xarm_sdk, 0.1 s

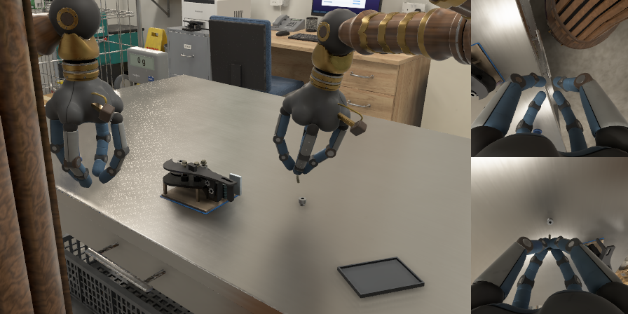R 569 -366 84, 11 20 -97, 2 98 20, 8, tips 0 -10 179, 10 2 179, 1 17 178, -17 -2 178. L 404 15 108, 0 0 -100, -100 3 0, 29, tips 0 24 179, 24 0 179, 0 -24 179, -23 1 179. Base. Camera -404 -375 488, 92 14 -37, 15 -99 1
right.set_servo_cartesian([568.6, -366.4, 84.3, 168.3, 6.0, 177.7])
right.set_gripper_position(34)
right.move_thumb(0.0, -10.1, 178.8)
right.move_index(10.4, 1.8, 179.3)
right.move_middle(1.4, 17.2, 178.3)
right.move_ring(-17.1, -2.0, 178.4)
left.set_servo_cartesian([403.9, 15.4, 108.2, 179.9, 0.1, -91.6])
left.set_gripper_position(124)
left.move_thumb(0.0, 24.1, 179.1)
left.move_index(23.9, 0.4, 178.6)
left.move_middle(0.0, -24.1, 178.9)
left.move_ring(-23.4, 0.5, 179.0)
base.move(0.0, 0.0, 0.0)

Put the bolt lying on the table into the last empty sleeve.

right.set_servo_cartesian([563.2, -371.5, 85.8, 164.7, 9.8, 184.5])
right.set_gripper_position(0)
right.move_thumb(0.0, -8.2, 177.7)
right.move_index(6.2, -0.1, 177.1)
right.move_middle(-0.4, 14.3, 177.4)
right.move_ring(-14.7, -0.1, 177.4)
left.set_servo_cartesian([404.0, 15.5, 108.2, 179.9, 0.1, -91.6])
left.set_gripper_position(123)
left.move_thumb(0.0, 24.0, 179.2)
left.move_index(24.3, 0.3, 178.8)
left.move_middle(0.0, -23.9, 179.2)
left.move_ring(-23.8, 0.4, 179.2)
base.move(0.0, -0.1, 0.0)
